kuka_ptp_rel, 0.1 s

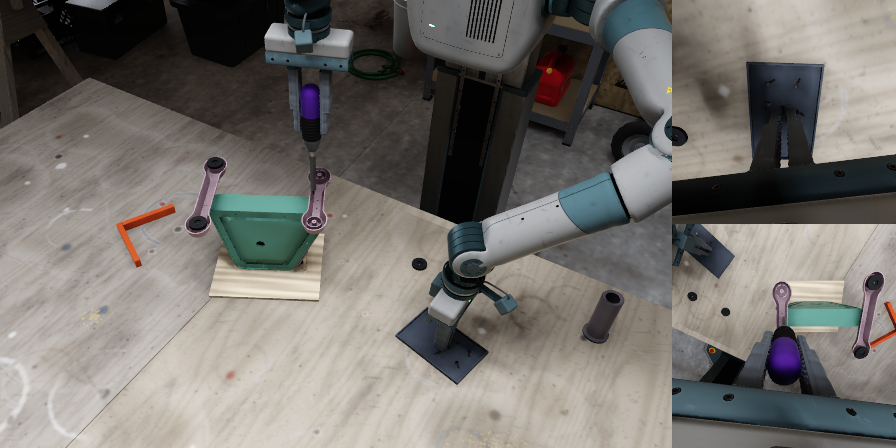R joints 111 27 -98 105 -72 87 -125, 559 -84 371, 0 0 -100, 36 -93 0, 33. L joints 88 36 -124 96 -94 53 149, 591 224 17, -1 -5 -100, 100 -5 -1, 9. Torso joints 746. Base. Camera 1266 409 976, -61 -38 -70, -53 85 0

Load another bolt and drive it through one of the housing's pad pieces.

R: GRIP(23.1)
L: GRIP(9.3)
